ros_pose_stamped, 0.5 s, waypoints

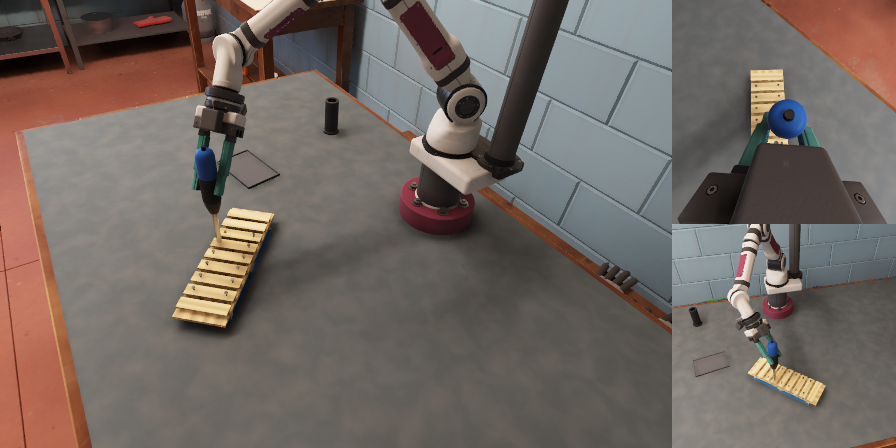R 491 -108 178, 44 37 -82, 64 -77 0, 34. Camera 667 580 685, -42 -63 -66, -85 53 4
pose: {position: {x: 0.4914, y: -0.1079, z: 0.1778}, orientation: {x: -0.896, y: -0.326, z: -0.285, w: 0.103}}
gripper: {position: 0.0344}

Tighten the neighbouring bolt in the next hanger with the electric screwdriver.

pose: {position: {x: 0.4913, y: -0.1083, z: 0.1745}, orientation: {x: -0.895, y: -0.327, z: -0.286, w: 0.102}}
gripper: {position: 0.0000}
